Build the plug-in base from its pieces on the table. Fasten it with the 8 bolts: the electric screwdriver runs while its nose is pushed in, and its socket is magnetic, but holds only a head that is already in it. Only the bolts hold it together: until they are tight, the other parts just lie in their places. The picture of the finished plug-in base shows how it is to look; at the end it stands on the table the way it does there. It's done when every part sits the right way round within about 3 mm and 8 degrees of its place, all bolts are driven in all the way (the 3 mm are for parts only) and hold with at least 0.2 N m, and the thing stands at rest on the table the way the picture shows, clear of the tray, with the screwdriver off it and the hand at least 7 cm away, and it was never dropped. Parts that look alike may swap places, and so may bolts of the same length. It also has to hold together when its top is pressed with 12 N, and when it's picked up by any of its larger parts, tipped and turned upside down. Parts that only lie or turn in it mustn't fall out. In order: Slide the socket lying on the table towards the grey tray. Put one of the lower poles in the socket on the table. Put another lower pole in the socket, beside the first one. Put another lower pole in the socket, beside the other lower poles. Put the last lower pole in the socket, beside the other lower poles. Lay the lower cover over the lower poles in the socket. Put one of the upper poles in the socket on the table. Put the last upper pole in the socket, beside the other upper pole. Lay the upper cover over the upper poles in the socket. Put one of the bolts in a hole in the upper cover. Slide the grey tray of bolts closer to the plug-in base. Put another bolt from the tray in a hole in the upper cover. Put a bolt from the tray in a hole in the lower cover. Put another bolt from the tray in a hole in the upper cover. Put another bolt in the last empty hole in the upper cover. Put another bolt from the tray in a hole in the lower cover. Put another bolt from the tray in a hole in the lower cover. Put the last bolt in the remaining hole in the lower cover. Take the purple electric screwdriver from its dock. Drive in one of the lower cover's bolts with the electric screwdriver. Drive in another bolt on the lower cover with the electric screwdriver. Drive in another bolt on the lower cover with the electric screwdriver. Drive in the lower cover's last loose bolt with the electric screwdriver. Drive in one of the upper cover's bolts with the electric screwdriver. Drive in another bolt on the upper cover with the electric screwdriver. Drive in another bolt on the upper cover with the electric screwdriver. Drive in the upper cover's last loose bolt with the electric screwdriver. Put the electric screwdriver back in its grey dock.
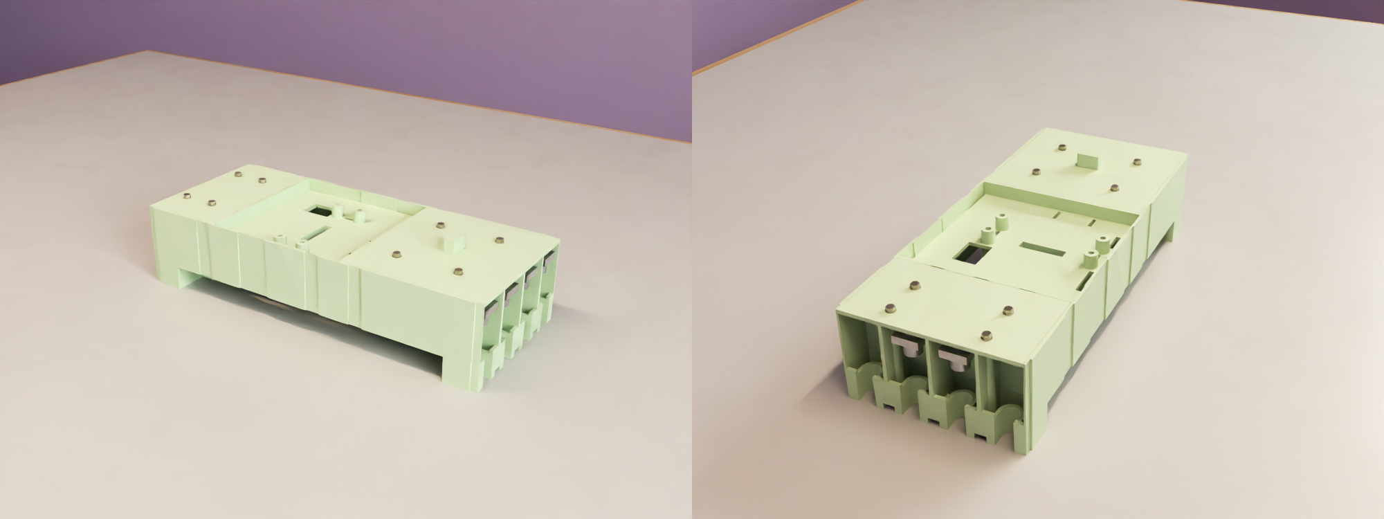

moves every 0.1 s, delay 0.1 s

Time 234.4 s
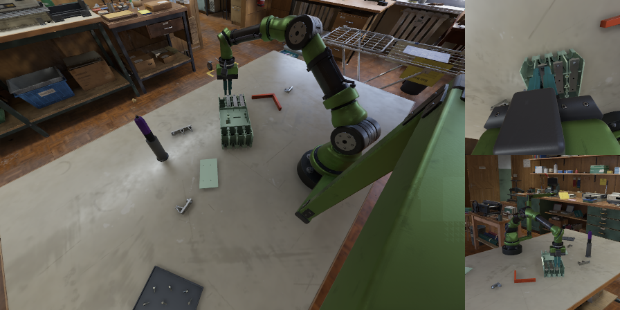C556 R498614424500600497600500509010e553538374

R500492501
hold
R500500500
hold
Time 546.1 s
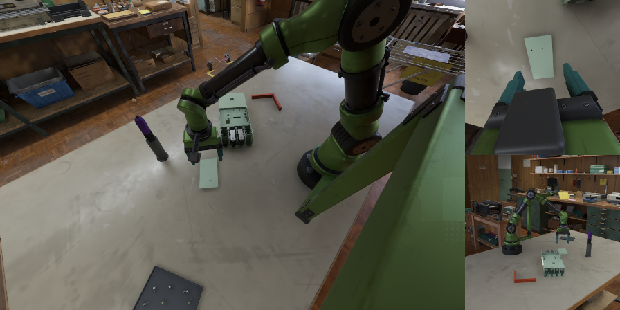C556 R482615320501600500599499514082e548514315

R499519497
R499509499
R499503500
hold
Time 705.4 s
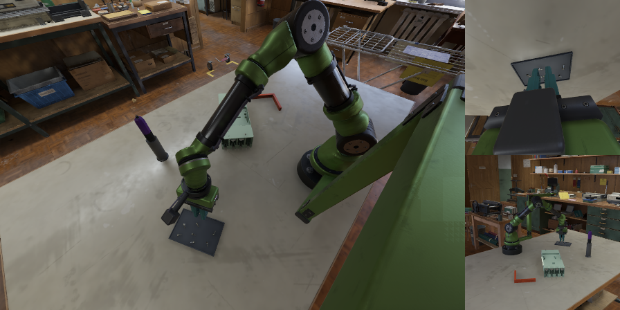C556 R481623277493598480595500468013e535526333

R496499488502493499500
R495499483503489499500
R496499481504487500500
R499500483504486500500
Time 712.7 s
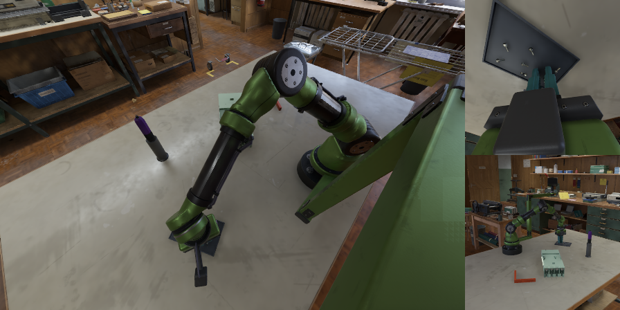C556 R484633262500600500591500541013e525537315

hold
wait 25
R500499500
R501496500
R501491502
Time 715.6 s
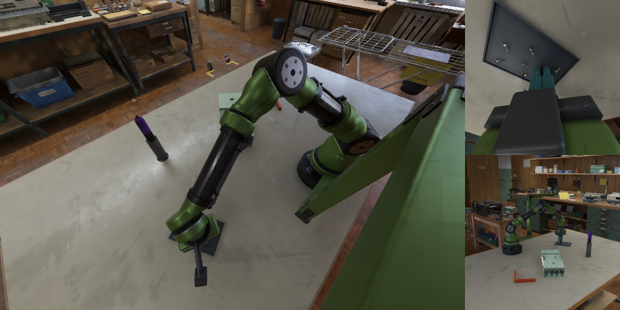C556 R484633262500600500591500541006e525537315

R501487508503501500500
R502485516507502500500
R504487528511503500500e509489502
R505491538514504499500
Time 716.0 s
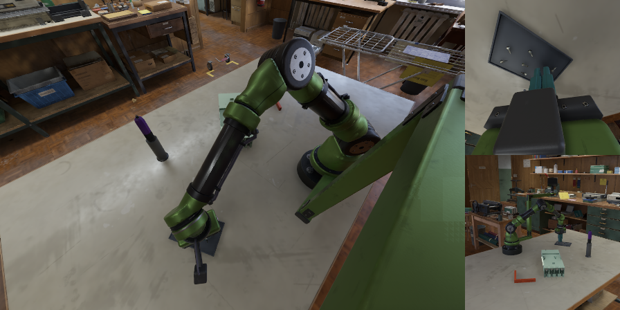C556 R484628266500600505592498540006e528533316

R507492543516505500500
R508491543517505500500
R508491543517505500500
R509492543518504501500
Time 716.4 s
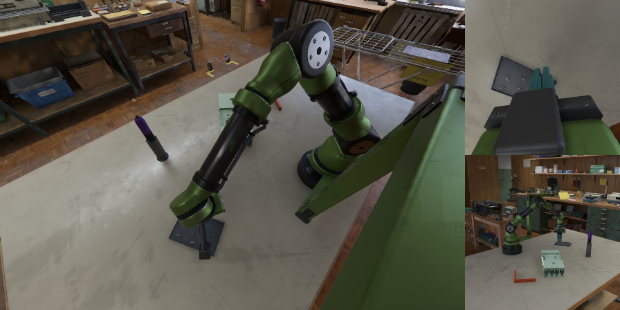C556 R487624283501596527594490532006e532527316

R509492542518504501500
R509491541517505501500
R509490540517505501500
R508489539517504501500
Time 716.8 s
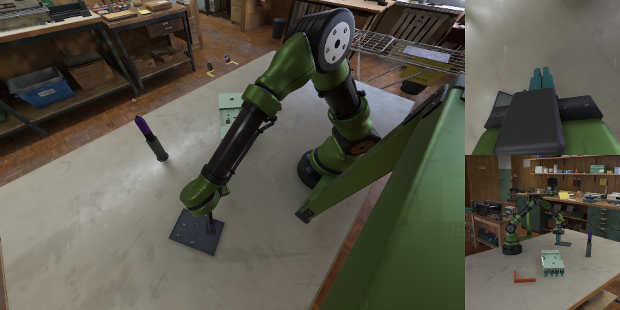C556 R491620302502586551596484522006e536524314

R508489539517504502500e504497500
R508489540517504502500
R507489540517504502500
R506488539517503502500
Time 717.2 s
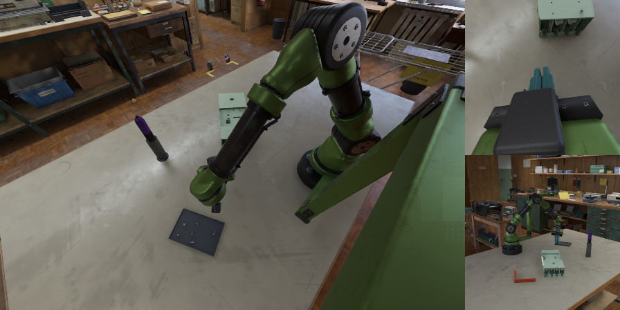C556 R495615320504571571598483512006e538522313

R506487540516503502500
R505487540516503502500
R504487541517503502500
R504487541517503502500
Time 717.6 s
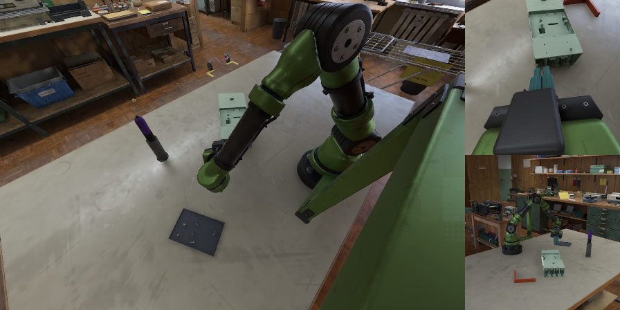C556 R497610337506552585599484503006e539522313

R505488541517502503500
R504491539516501503500
R504498531512501502500
R503505521508501501500
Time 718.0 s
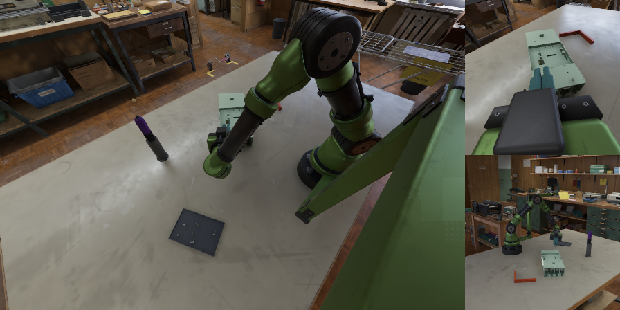C556 R499605355508529595599488496006e536524313

R502511510
R501514502502500500500
R500511499
R500506500
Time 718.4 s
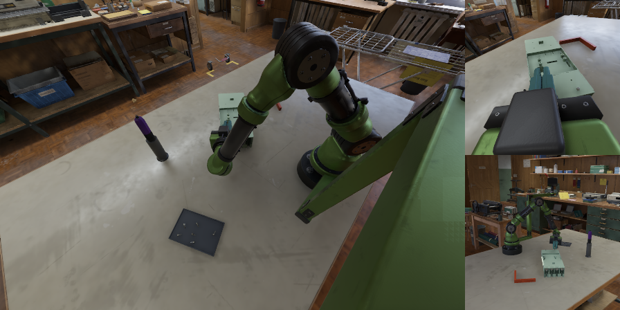C556 R500609361508521597599490494006e532528313

hold
hold
hold
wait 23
R500502499
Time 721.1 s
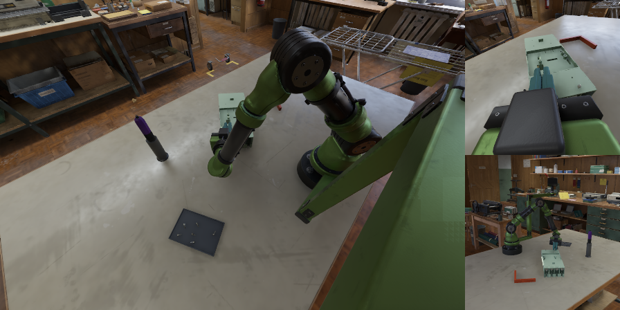C556 R500610361508521597599489494006e531529313

R500503499
R500503499
R499503500
R499503500
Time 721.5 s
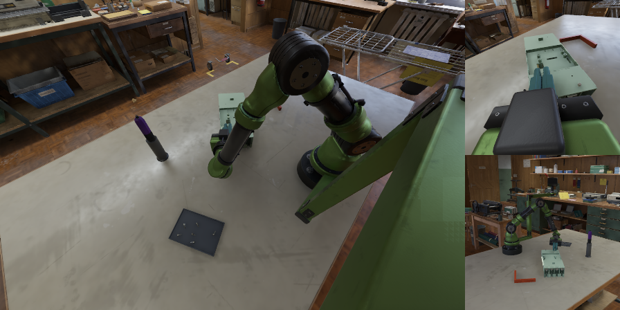C556 R500612361508521597599489494006e530530312

R500503500
R500503500
R500503500
hold
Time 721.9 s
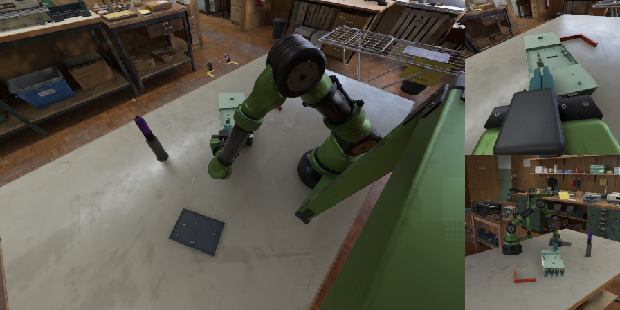C556 R500613361508521597599489494006e529531312

R500500500
hold
hold
hold
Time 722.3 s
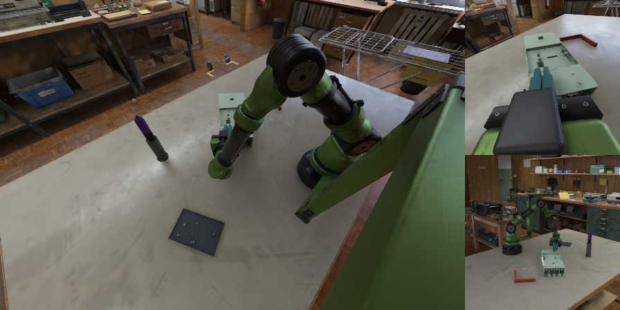C556 R500613361508521597599489494006e529531312

hold
hold
hold
hold
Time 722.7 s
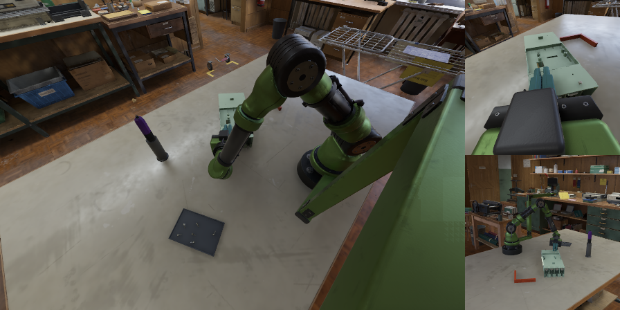C556 R500613361508521597599489494006e529531312

hold
hold
hold
hold
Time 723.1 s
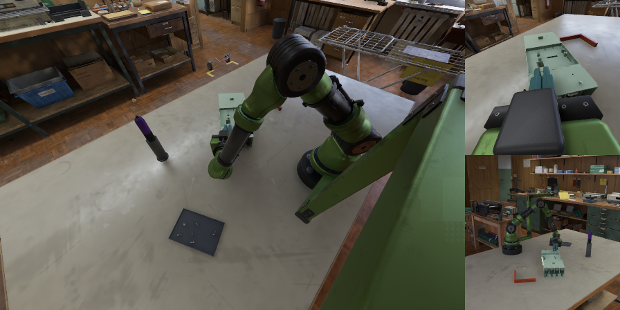C556 R500613361508521597599489494006e529531312

hold
hold
hold
hold
hold
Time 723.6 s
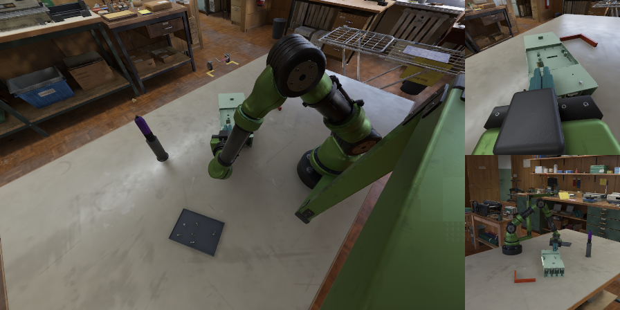C556 R500613361508521597599489494006e529531312

hold
hold
R500500500500500500515
R500500500500500500507
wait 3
R500499499
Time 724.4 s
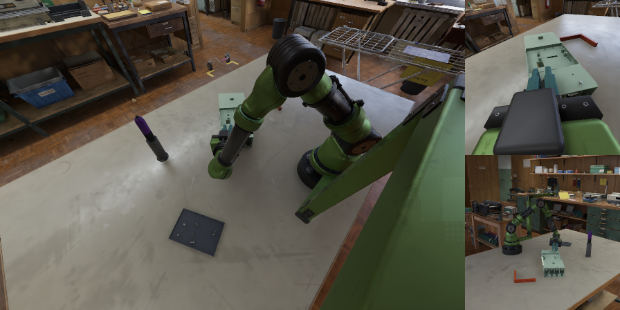C556 R500613361508521597599489494013e529531312

R500497498
R500492495
R500488494
R499487495
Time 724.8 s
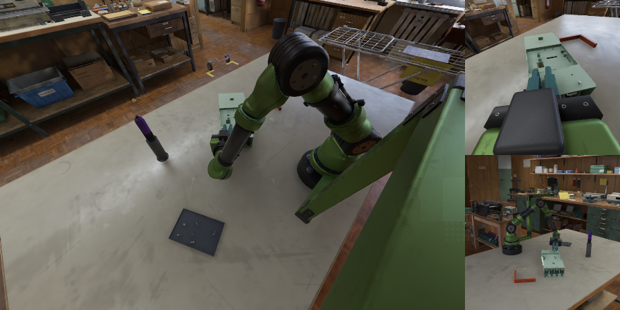C556 R500611360508521597599489494013e530530312

R499490497
R499494498
hold
hold
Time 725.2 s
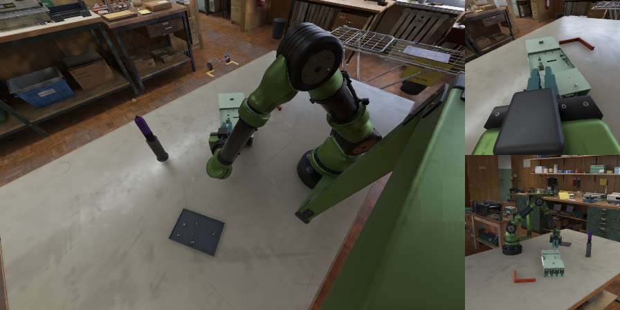C556 R500607358508521597599489494013e533527311

hold
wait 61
R499498498498500500500
R497493494496500499500
R493486489493499497500
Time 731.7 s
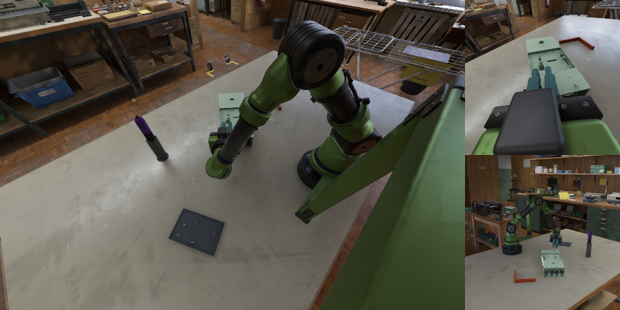C556 R499606357508523597599489494013e533527311

R490479482489498495500
R488475476486498495500
R487475472485497494500
R487478470484496494500
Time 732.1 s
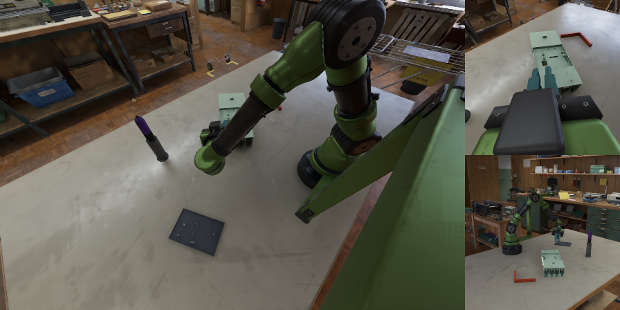C556 R495597348507539592598482500013e541520312

R487482470484496494500
R487486471485496494500
R487490470485496494500
R487493469484495495500
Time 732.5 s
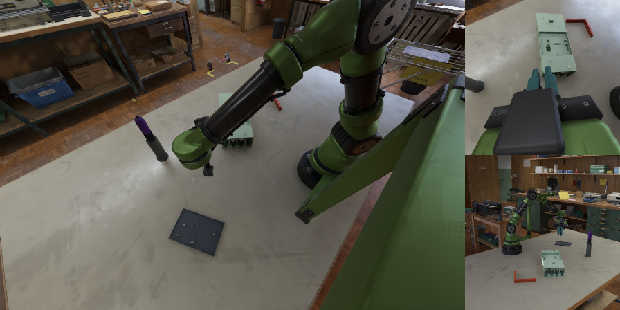C556 R489589335506559581596474512013e547515312

R488496468484494496500
R490499468484494496500
R490503468484494496500
R489508467484494496500
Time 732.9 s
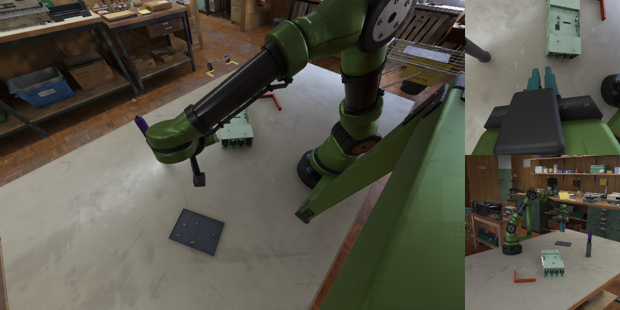C556 R484588321505576564592472526013e548515313

R490511467485493496500
R491515467485493497500
R491519467484493498500
R491522466484493498500
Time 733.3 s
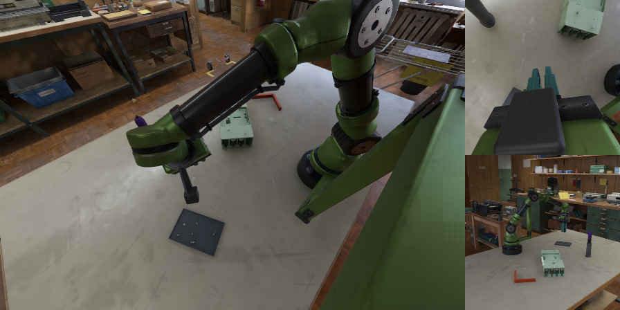C556 R480593306504589545587475542013e544517313

R492525465484492499500
R493529464484492499500
R494532465484492499500e484513508
R495534467485492500500
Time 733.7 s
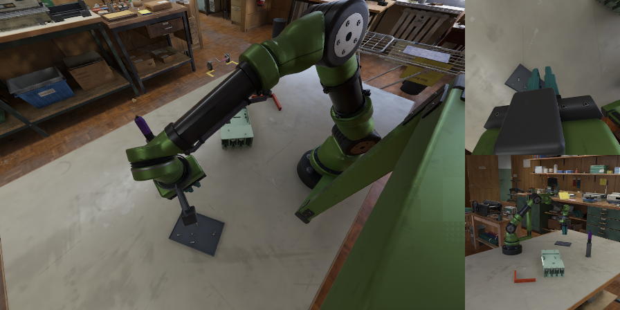C556 R476605290502597523581485557013e539521314

R496536467486493501500
R496536470487494501500
R497533478490495500500
R498527487494497500500
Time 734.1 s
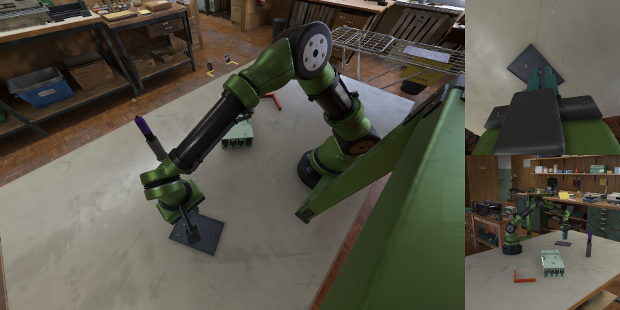C556 R474621277500600503575497567013e531528317

R499518495
R499509499
R499504500
hold
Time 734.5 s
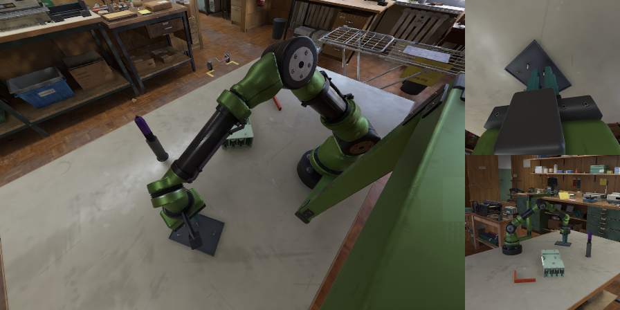C556 R474627275500600500573500568013e528533317

hold
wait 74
R500499499500498500500
R499498498500496500500
R498496495500492500500
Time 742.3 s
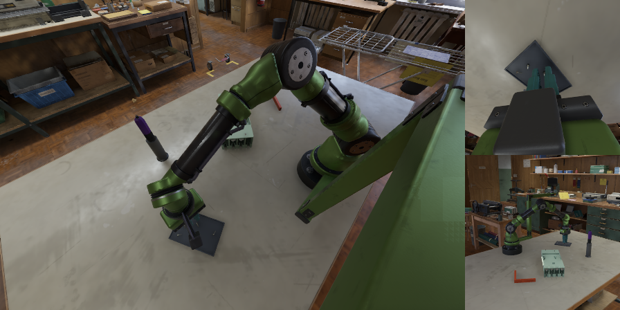C556 R474627275500600500573500569013e528533317

R498495492500488500500
R498494491500485500500
R497494490500484500500
R496494489500484500500
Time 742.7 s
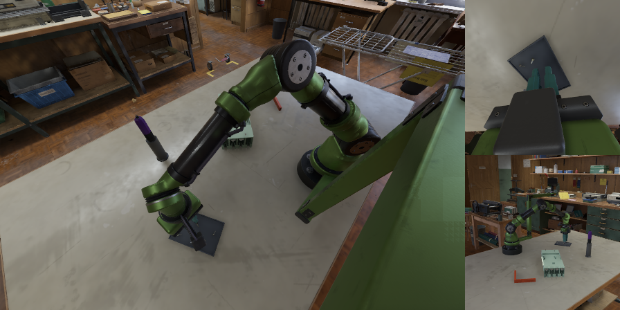C556 R473625272500600500560500580013e527533316

R496494489500484500500
R497499491500487500500
R498505494500491500500
R499509496500494500500e495507502
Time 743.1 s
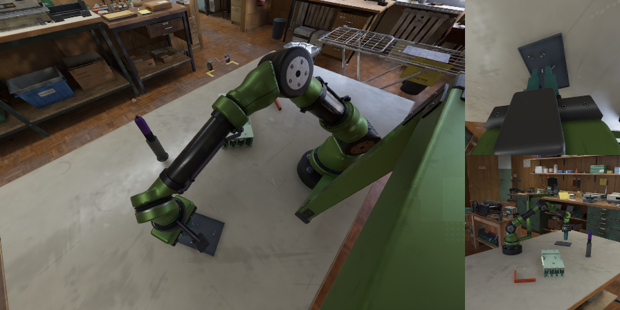C556 R471623267500600500540500591013e526535313

R500510498
R500507500
hold
hold
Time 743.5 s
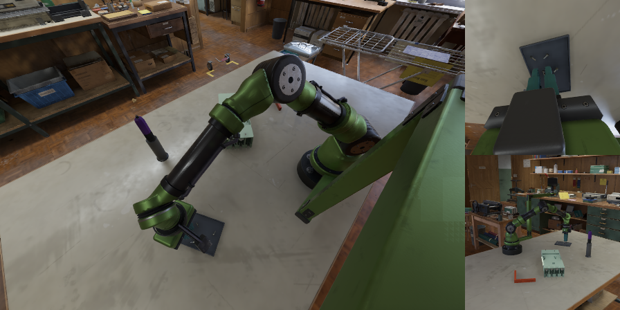C556 R471627266500600500536500593013e524538313

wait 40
R500501500
R500504501
R499507501
R499510501499501500500
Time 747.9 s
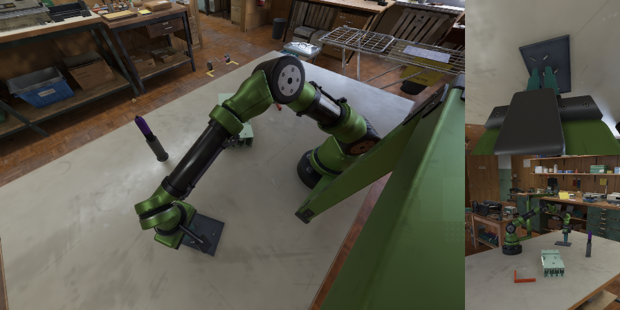C556 R471628266500600500536500593013e524538313

R499512500
R500510501
R500507501
R500505501
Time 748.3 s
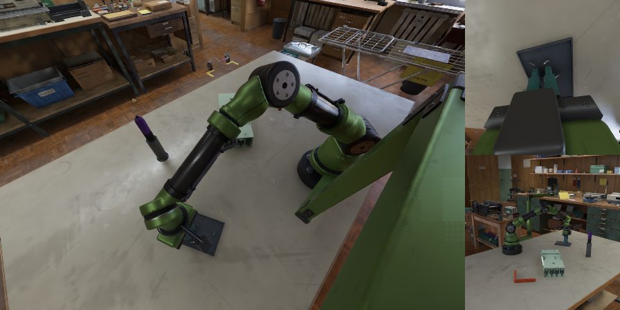C556 R471633267500600499536501593013e523540314

R500503500
hold
R500501500500500500487
hold
hold
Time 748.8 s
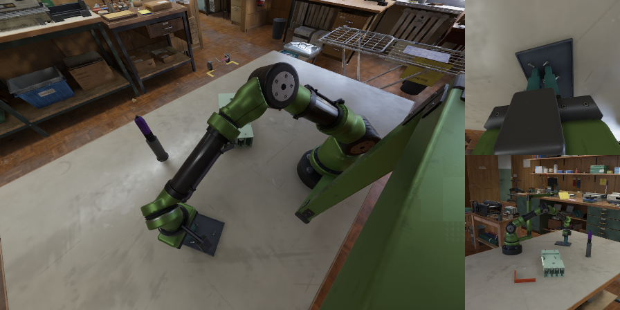C556 R471633267500600500537500593013e522541314

hold
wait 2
R500500499500500500500
hold
hold
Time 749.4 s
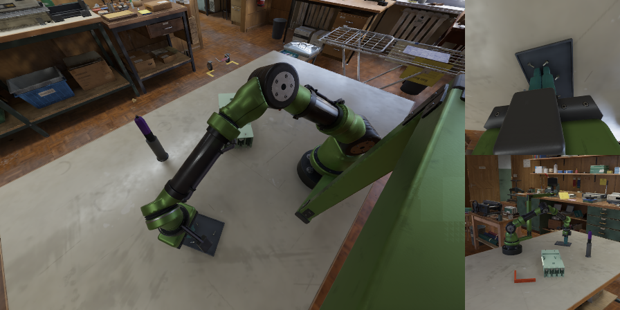C556 R471633267500600500537500593006e522541313

hold
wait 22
R500498500
R500494501
R501487506502501500500
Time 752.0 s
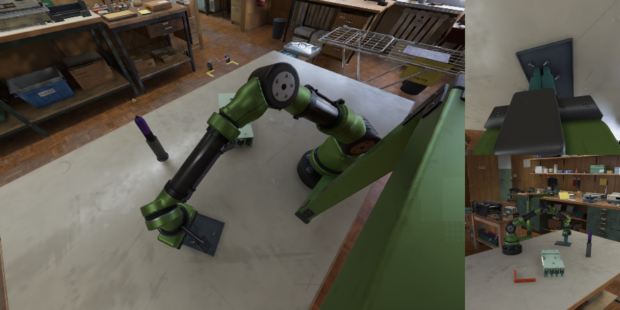C556 R471633267500600500537500593006e522541313

R503481515504502500500
R504478527508504499500
R504479538511506499500
R505480544513507499500
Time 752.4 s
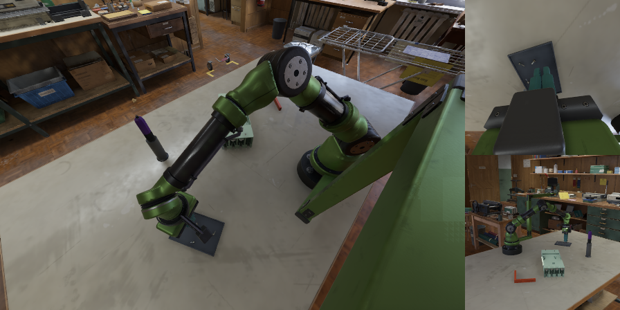C556 R472625275501600508541492591006e526535315

R507481546514508499500
R508480547515509500500
R510479548515509500500
R511480548515509500500
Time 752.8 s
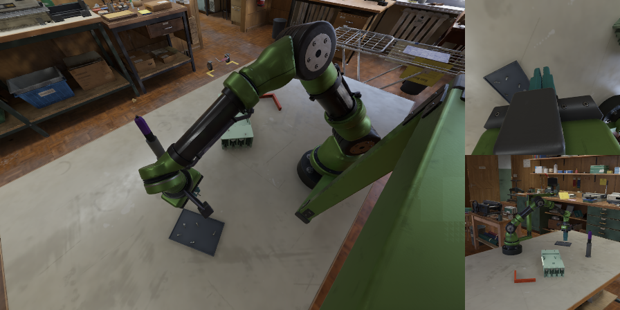C556 R475616296503596528552474582006e532527316

R510481548515509501500e511489504
R509483547515509501500
R509484546515510502500
R510485545515510502500
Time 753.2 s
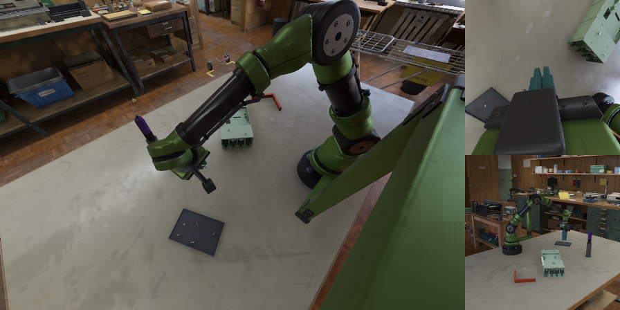C556 R479608317507588548562459566006e538522318

R510487545514510503500
R509489544514511503500
R509489543514511504500
R508491542514511504500
